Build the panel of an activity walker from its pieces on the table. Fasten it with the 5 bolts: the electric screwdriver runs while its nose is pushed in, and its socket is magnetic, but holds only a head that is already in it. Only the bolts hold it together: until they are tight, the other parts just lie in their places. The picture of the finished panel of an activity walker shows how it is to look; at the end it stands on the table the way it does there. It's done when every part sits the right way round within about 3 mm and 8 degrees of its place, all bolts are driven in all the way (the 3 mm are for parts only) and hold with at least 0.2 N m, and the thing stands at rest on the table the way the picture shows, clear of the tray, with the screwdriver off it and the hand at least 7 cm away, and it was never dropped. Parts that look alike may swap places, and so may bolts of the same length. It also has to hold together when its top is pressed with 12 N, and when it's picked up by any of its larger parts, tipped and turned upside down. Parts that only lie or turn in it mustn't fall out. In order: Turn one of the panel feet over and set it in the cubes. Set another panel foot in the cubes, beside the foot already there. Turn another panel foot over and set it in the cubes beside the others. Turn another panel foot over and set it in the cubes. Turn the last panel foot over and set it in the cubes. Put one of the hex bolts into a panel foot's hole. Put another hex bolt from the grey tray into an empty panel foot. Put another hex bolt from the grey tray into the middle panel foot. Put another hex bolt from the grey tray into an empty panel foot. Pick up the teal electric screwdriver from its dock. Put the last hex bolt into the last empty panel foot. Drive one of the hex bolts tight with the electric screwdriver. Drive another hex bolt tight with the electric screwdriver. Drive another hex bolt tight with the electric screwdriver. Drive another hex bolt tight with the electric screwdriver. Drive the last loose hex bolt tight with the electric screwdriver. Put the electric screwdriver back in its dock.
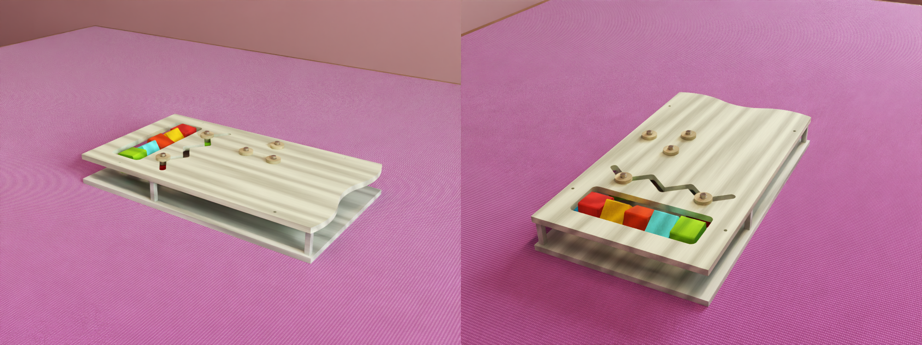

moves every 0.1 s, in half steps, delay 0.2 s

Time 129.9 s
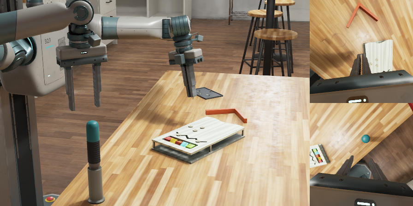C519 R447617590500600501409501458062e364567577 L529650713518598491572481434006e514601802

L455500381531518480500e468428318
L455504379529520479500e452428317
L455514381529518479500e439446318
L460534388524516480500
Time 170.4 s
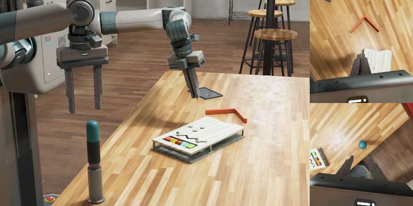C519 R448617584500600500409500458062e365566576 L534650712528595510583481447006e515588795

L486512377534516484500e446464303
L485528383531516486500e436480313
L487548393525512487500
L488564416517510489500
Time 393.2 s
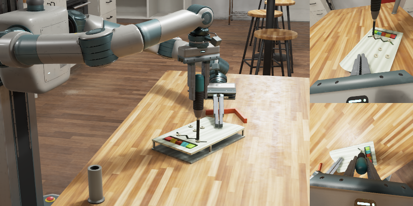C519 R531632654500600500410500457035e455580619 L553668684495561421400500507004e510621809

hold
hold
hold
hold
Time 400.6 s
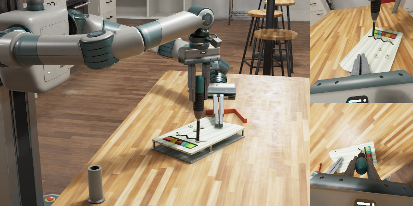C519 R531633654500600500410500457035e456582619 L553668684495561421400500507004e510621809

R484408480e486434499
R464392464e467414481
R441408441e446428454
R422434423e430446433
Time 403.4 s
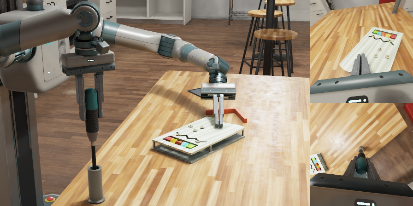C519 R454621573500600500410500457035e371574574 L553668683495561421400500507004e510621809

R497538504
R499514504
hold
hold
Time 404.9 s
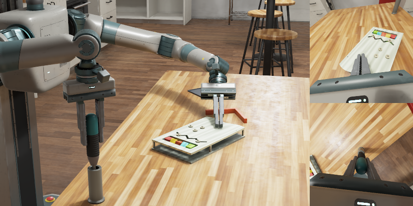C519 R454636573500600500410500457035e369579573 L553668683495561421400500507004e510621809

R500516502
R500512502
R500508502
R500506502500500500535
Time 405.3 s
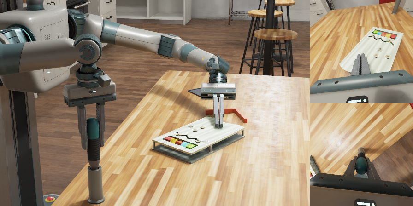C519 R454639573500600500410500457035e369580573 L553668683495561421400500507004e510621809

hold
hold
hold
R500490502 L497504504
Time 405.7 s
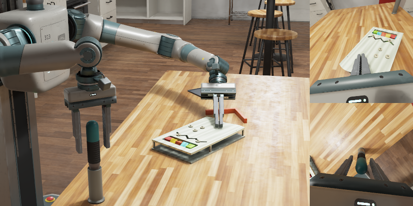C519 R454641573500600500410500457070e369580573 L553668683495561421400500507004e510621809

R499470504 L497494504
R499444504 L499478504
R499414506e513468507 L498456508
R497394505 L499430516
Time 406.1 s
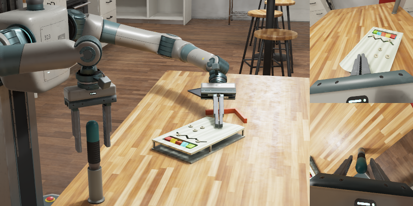C519 R454639573500600500410500457070e369580573 L552668683495561421400500507004e510621809

R495384503 L500408533
R497386504 L501392545500500500536
R498400502 L503384556
R499422504 L500388559
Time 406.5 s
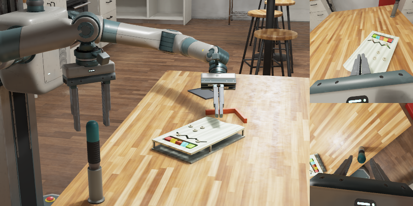C519 R454622573501600500410500457070e370575574 L553656686495561421400500507004e511616811

R499454504 L499402555
L497424544
L497452526
hold
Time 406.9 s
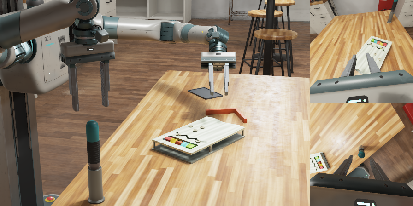C519 R454611573500600500410500457070e373570575 L553639695495562421400500506040e511607820

hold
hold
L497498504
hold
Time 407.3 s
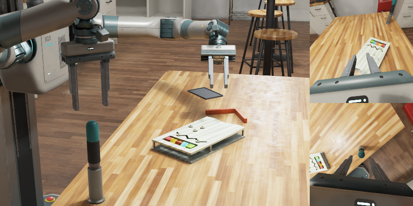C519 R454611573500600500410500457070e373570575 L553635697495562421400500507040e511604822

hold
hold
hold
hold
hold
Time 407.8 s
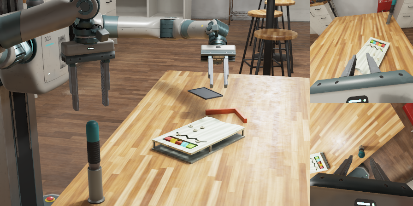C519 R454611573500600500410500457070e373570575 L553635698495562421400500507040e510604822

hold
hold
hold
hold
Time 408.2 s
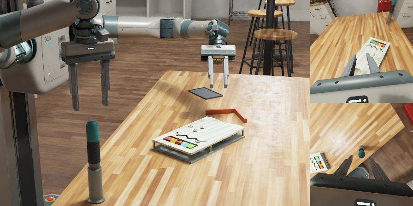C519 R454611573500600500410500457070e373570575 L553635698495562421400500507040e510604822

hold
hold
hold
hold
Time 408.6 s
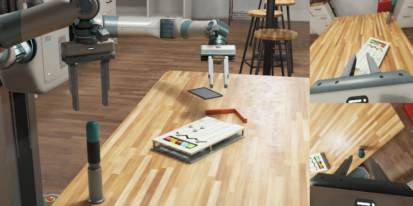C519 R454611573500600500410500457070e373570575 L553635698495562421400500507040e510604822

done
